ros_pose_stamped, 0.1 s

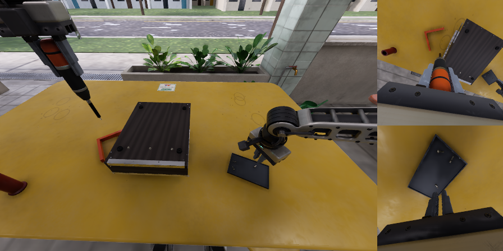R 367 -262 59, 8 -15 -98, 91 41 1, 10. L 436 297 357, 1 0 -100, 16 -99 1, 34. Base. Head 0 45. Camera 122 0 480, 71 0 -71, 0 -100 0
right_pose: {position: {x: 0.3672, y: -0.2622, z: 0.0591}, orientation: {x: 0.540, y: 0.837, z: -0.042, w: 0.077}}
right_gripper: {position: 0.0095}
left_pose: {position: {x: 0.4355, y: 0.2971, z: 0.3571}, orientation: {x: 0.997, y: 0.080, z: 0.005, w: 0.002}}
left_gripper: {position: 0.0339}
base: {forward: 0.0000, left: 0.0000, turn_left: 0.000}
head: {pan: 0.000, tilt: 0.787}

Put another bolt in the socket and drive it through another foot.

right_pose: {position: {x: 0.3648, y: -0.2704, z: 0.0482}, orientation: {x: 0.523, y: 0.842, z: -0.069, w: 0.117}}
right_gripper: {position: 0.0098}
left_pose: {position: {x: 0.4353, y: 0.2989, z: 0.3585}, orientation: {x: 0.997, y: 0.080, z: 0.005, w: 0.002}}
left_gripper: {position: 0.0238}
base: {forward: 0.0001, left: 0.0000, turn_left: 0.000}
head: {pan: 0.003, tilt: 0.787}
